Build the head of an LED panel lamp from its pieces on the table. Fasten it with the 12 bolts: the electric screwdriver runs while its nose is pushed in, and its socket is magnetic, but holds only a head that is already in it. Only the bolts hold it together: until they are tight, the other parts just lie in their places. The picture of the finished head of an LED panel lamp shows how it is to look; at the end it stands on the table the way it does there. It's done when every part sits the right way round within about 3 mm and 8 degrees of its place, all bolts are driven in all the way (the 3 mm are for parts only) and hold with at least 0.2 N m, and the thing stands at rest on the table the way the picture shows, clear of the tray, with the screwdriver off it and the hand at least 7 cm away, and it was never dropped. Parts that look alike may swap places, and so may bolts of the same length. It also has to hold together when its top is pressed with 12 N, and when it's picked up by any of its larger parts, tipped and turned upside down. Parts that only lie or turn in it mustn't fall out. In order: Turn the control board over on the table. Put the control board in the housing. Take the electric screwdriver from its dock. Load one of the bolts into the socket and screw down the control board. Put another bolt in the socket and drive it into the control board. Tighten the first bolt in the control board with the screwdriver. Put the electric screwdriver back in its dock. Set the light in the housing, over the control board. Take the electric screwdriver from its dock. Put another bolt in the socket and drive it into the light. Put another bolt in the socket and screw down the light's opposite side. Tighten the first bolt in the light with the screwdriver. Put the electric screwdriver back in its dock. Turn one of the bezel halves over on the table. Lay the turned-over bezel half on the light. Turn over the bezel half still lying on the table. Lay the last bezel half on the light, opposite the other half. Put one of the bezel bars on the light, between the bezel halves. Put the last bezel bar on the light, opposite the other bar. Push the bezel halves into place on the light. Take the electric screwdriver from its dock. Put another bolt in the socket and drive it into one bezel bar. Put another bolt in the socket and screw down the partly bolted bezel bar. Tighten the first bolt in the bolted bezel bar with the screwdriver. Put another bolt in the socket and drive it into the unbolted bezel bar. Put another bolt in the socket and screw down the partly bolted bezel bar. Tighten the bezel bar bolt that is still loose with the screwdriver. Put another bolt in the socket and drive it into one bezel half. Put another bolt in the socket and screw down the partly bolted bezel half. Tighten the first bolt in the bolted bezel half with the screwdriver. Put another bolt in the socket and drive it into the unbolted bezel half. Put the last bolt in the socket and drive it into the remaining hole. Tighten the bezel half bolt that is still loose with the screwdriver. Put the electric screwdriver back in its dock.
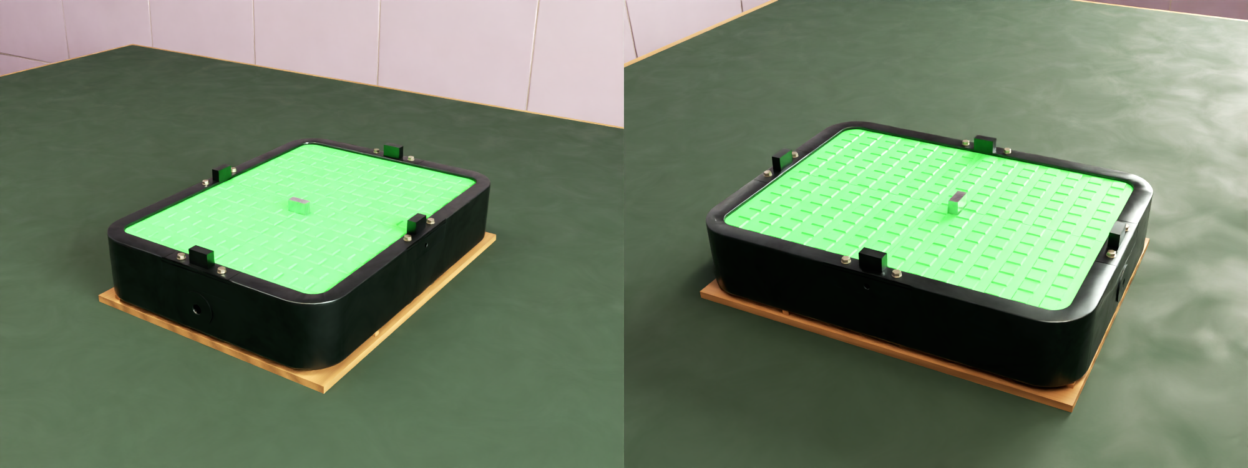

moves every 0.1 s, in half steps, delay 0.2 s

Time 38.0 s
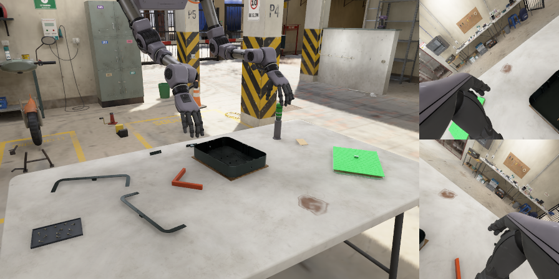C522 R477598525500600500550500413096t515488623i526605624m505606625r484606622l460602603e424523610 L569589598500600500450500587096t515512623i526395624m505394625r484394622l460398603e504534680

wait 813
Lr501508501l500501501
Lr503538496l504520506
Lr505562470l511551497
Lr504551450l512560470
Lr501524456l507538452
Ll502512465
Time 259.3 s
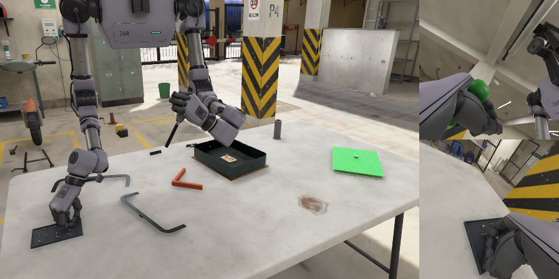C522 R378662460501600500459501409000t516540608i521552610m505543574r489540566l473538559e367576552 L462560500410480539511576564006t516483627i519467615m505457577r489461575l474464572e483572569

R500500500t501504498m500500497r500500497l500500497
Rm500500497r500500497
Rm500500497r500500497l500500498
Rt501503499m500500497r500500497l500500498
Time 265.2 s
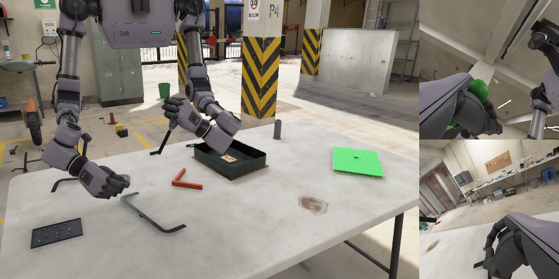C522 R436615449574549545549504413000t515541608i521551609m505545566r488542558l472539552e362573524 L457564492409484538511580559006t516482627i519467615m505457577r489461575l474464572e482568559

R555470485505476470500 L496500493496498499500
R553470484505478470500 L496502493
R550470488503480472500 L496502493
R531480491502486482500 L497500495
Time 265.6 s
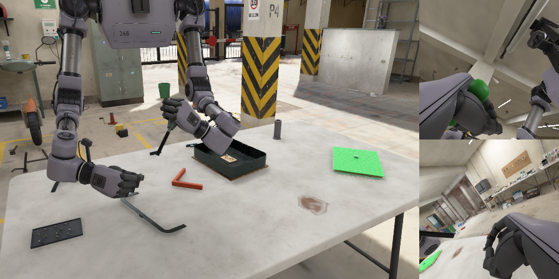C522 R448607447575531559563493423000t515541608i521551609m505545566r488542558l472539552e372568509 L456565490409484538510581558006t516482627i519467615m505457577r489461575l474464572e481568557

R513490497t501504498i500495497m500500499r500500499
Rm500500498r500501498
R500502502t501503498i500497498l500501499
Rt501503499
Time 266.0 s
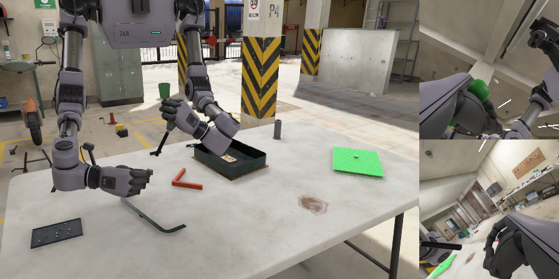C522 R452604446573524564567489427000t515541608i521550609m505545565r488542557l472539552e376564502 L455565490409484538510581558006t516482627i519467615m505457577r489461575l474464572e481567557

Rm500500501r500499501l500500501
Rl500499501
hold
hold
hold
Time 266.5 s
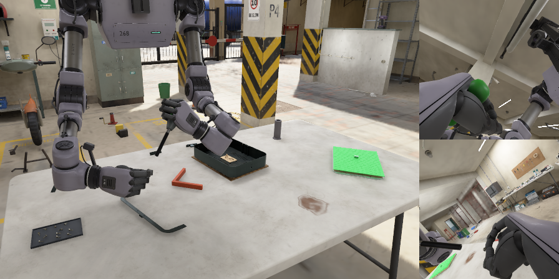C522 R452604446573524564567489427000t515542608i521550609m505545565r488542558l472539553e376564502 L455565490409485538510581558006t516482627i519467615m505457577r489461575l474464572e481567557

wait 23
R500500500499502498500
R500498502499504496500
R501498506500508490500
R502496509500514484500
R504494509499518479500
R503492511500522475500
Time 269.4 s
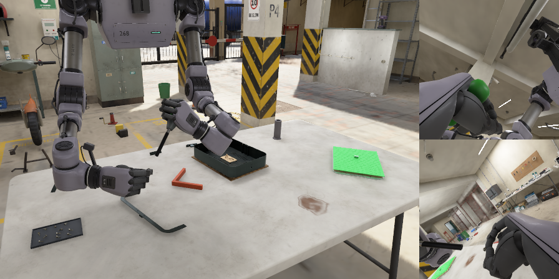C522 R453604446577521560563485424000t515542608i521550609m505545565r488542558l472539553e375566505 L455565490409485538510581558006t516482627i519467615m505457577r489461575l474464572e481567557

R505492512501524471500
R505494514501524471500
R505494512500522475500
R502494509499520479500
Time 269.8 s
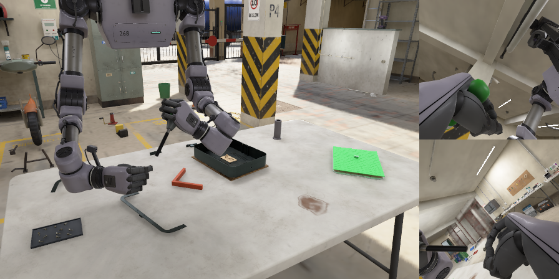C522 R454602448588506547547475415000t515542608i521550609m505545565r488542558l472539553e372569512 L455565490409485538510581558006t516482627i519467615m505457577r489461575l474464572e481567557

R501496504499514485500
R501498504
hold
R500498500500500498500
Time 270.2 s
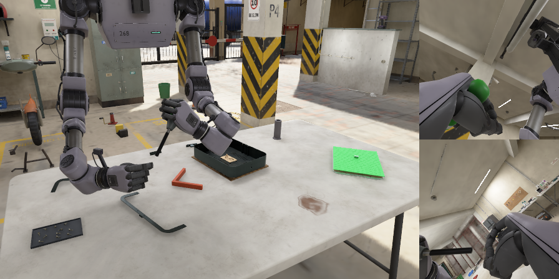C522 R454600449593494536532469411000t515542608i521550609m505545565r488542558l472539553e372571515 L455565490409485538510581558006t516482627i519467615m505457577r489461575l474464572e481567557

R500500498
hold
hold
hold
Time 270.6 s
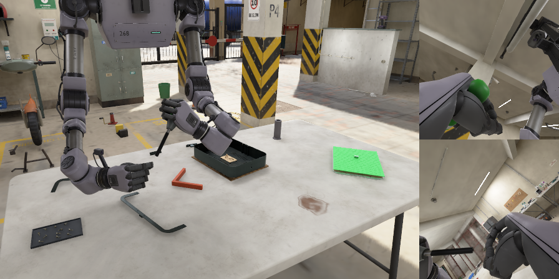C522 R455600449593493535532469410000t515542608i521550609m505545565r488542558l472539553e373571515 L455565490409485538510581558006t516482627i519467615m505457577r489461575l474464572e481567557

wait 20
Li500502499
hold
Lt499493500i500501499
hold
hold
R501498502501502502500 Lt500493500
R502494507502506507500
R503494511502510509500
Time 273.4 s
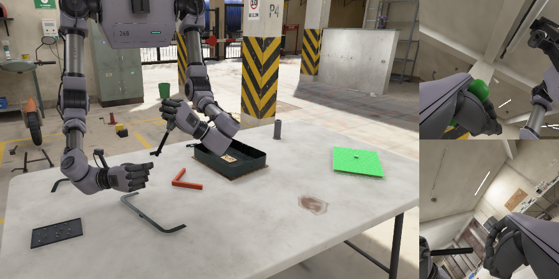C522 R455600450593494535532469410000t515542608i521550609m505545565r488542558l472539553e372571516 L455565490409485538510581558006t515483627i519467615m505457577r489461575l474464572e481567557

R503492511502512509500
R503490511504514509500 Lt501493500
R502490509504514509500
R500492508502512509500 Li500500501
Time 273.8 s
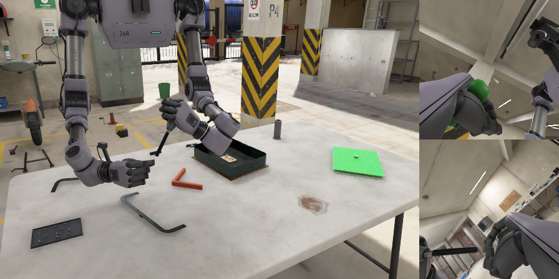C522 R456599452596500527526474407000t515542608i521550609m505545565r488542558l472539553e369574526 L455565490409485538510581558006t515483627i519467615m505457577r489461575l474464572e481567557

R501494506500510508500
R501496504500510508500 Li500501500
R501496504501508506500 Li500503498
R501496504501508506500
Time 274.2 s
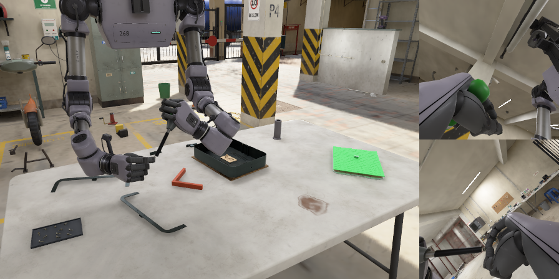C522 R456598453598506519520476405000t515542608i521550609m505545565r488542558l472539553e368576534 L455565490409485538510581558006t515483627i519466616m505457577r489461575l474464572e481567557

R501496502501506506500
R504498501501506506500 Li500501499
R504498499501506504500
R502498500501506504500
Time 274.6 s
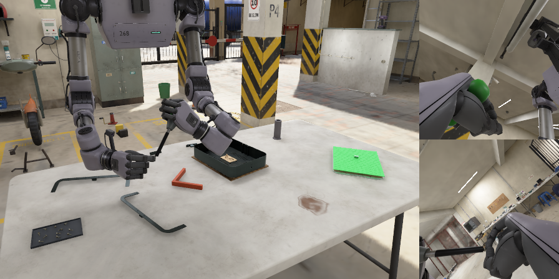C522 R456597453598510515517477404000t515542608i521550609m505545565r488542558l472539553e369576538 L455565490409485538510581558006t515483627i519467615m505457577r489461575l474464572e481567557

R502500500501506504500
R502500500499506504500
R504498501499506504500
R502498500501506506500
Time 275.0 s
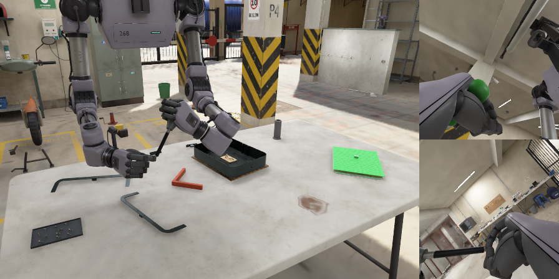C522 R456597453599513511513478403000t515542608i521550609m505545565r488542558l472539553e371576541 L455565490409485538510581558006t515483627i519467615m505457577r489461575l474464572e481567557

R502500500501506506500
R502500500501506506500
R502500500501506506500
R501498502501508506500 L500500500498502500500
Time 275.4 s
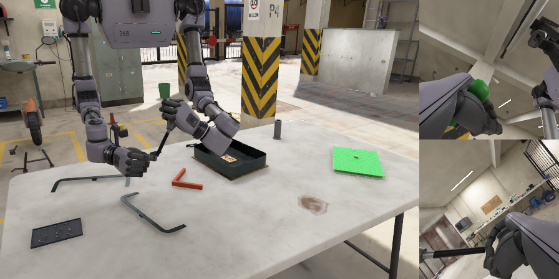C522 R457597453598517506510479403000t515542608i521550609m505545565r488542558l472539553e373577545 L455565490409485538510581558006t515483627i519467615m505457577r489461575l474464572e481567557

R501498502501508506500
R500498502501508506500 L498498500
R500498502500508508500
R498498501500508508500
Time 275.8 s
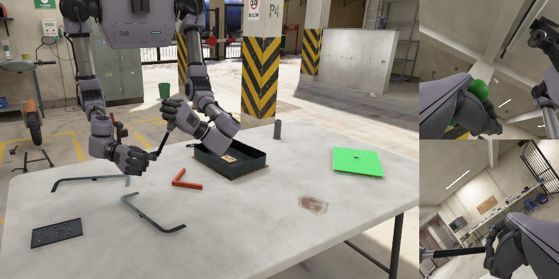C522 R456597453598522501506480402000t515542608i521550609m505545565r488542558l472539553e376576549 L455565490409485538511581558006t515483627i519467615m505457577r489461575l474464572e481567557

R500498502501508506500
hold
R500500500
hold
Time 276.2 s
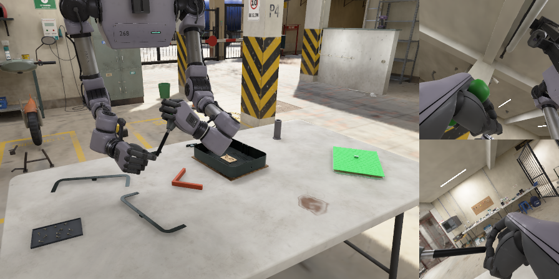C522 R456597453596527496502481402000t515542608i521550609m505545565r488542558l472539553e379576553 L455565490409485538511581558006t515483627i519467615m505457577r489461575l474464572e481567557

hold
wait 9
Rt502501499i500497499
R500500500500502502500m500500501r500500501
R498500500500504502500i500498499l500500501
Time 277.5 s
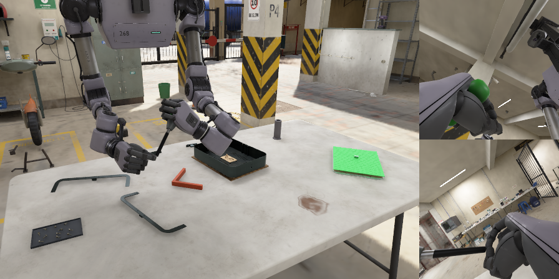C522 R456597453596526496502480402000t515542608i521550609m505545565r488542558l472539553e379576553 L455565490409485538511581558006t515483627i519467615m505457577r489461575l474464572e481567556

R499502498t501501499m500499502r500500502
R499502496500502502500l500500501
R497502495l500499501
R499502498m500500501r500499501
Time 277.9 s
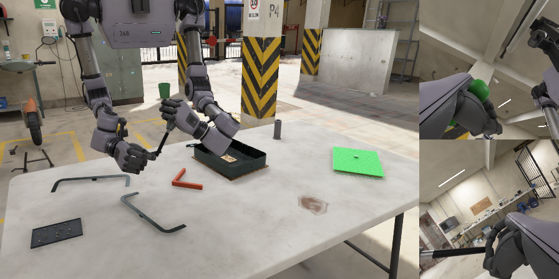C522 R456597453596527495500480402000t516541608i521550609m505544567r488542559l472539553e380576554 L455565490409485538511581558006t515483627i519467615m505457577r489461575l474464572e481567556

R499504498l500500501
Rm500500501l500500501
hold
Ri500499499m500500501r500500501
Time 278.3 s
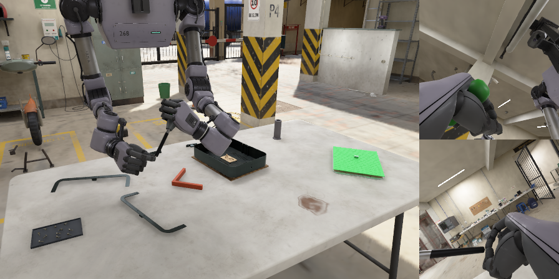C522 R455598452596528494500480402000t516540608i521550609m505544568r489541560l473539555e379576554 L455565490409484539511581558006t515483627i519467615m505457577r489461575l474464572e481567556

hold
hold
hold
hold
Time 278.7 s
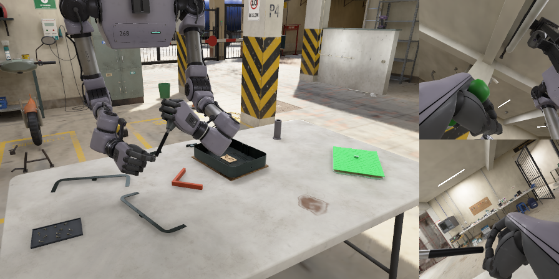C522 R455598452596528494500480402000t516540608i521550609m505544569r489541561l473539555e379576553 L455565490409484538511581558006t515483627i519467615m505457577r489461575l474464572e481567556

hold
Li500500501
Lt501493500
Li500501499
Li500503497
hold
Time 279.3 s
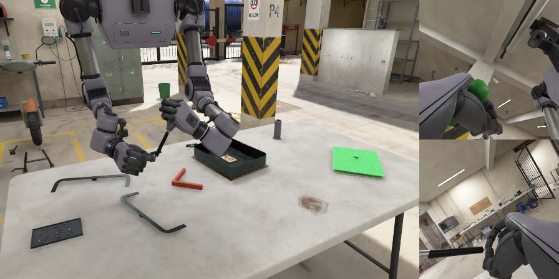C522 R455598452596528494500480402000t516540608i521550609m505544569r489541561l473539555e379576553 L455565490409484538511581558005t516483627i519467615m505457577r489461575l474464572e481567556

Li500501500
Li500499501
hold
Li500502499
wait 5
Rt500501500i500499500
hold
Rt500499500i500501500 Lt500493500
hold
Rt500498500i500502500
Rt500498500
Rt500496500i501505500m500500502r500500502l500500502
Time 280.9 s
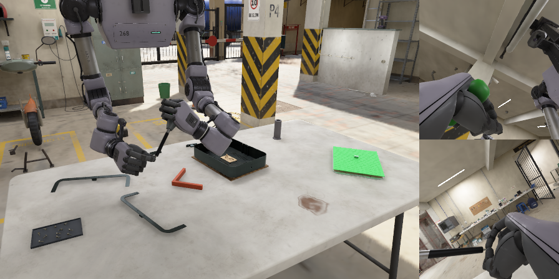C522 R455598452596528494500480402000t516539608i521552609m505544569r489541561l473539555e379576553 L455565490409485538511581558006t516483627i519467616m505457577r489461575l474464572e481567556

Rt500496500i501506500m500500504r500499503l500499503
Rm500500504r500499503l500499503
Rt500499500m500500503r500500502
Rr500500502l500500501
R499504498l500500501
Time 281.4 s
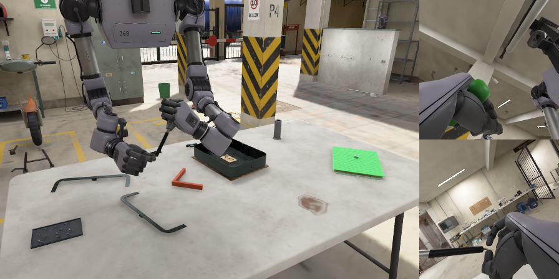C522 R455598452596528494500480402001t516535608i522558609m505544573r489540565l473538558e379576553 L455565490409485538511581558006t516483627i519467616m505457577r489461575l474464572e481567556

R498508493500500502500
R497512487 L502500500500498498500
R496516485499496504500 L504502499503498497500
R499522485496492507500 L506504501506496493500i500502498
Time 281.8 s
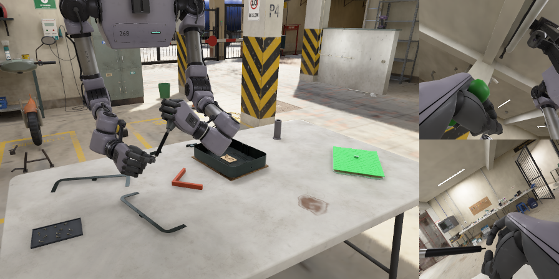C522 R455599451596529494500480402001t516535608i522558609m505544574r489540566l473538559e379576552 L455565490409485538510581558006t516483627i519467616m505457577r489461575l474464572e481567557

R503526486491486510500 L506506501510494492500
R510532492488480514500 L510512500514490491500i500501499
R513534497485476519500 L512516501519488488500
R515532499485474521500 L514518501521488489500i500500501
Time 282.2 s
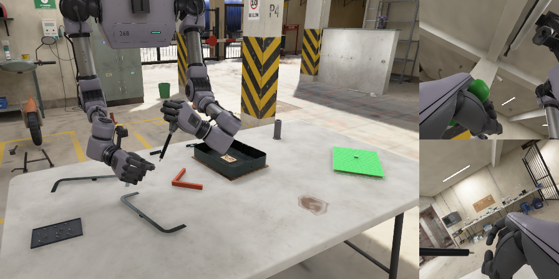C522 R455605449594535502511475404001t516535608i522558609m505544574r489540566l473538559e376576544 L457567490406486533511575565006t516483627i519467615m505457577r489461575l474464572e482569561

R515532499485472521500 L514518501521488489500
R515532499485472521500 L511520497521488491500i500501499
R517530498485472521500 L510520492523486491500i500503498
R518530500485474521500 L512524493523486491500
